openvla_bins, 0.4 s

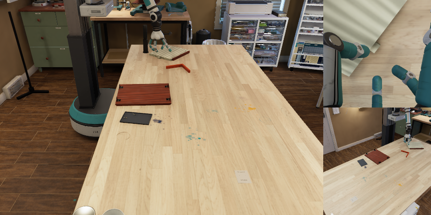R -24 -449 2046, 7 85 53, -83 35 -44, 51, tips 0 -32 139, 110 -36 132, 20 27 140, -20 28 141, -110 -36 132. Base. Camera 1505, 0 -86 -52

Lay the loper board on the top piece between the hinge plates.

126 129 131 139 213 187 30 128 128 125 126 128 129 124 123 120 132 123 120 129 128 129 128 128 128
